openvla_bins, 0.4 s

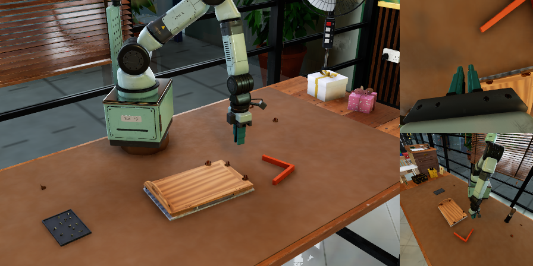R 147 26 1721, 2 89 45, 41 40 -82, 13. Camera 875, -2 -89 -45

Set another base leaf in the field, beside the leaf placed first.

145 100 194 128 142 136 34
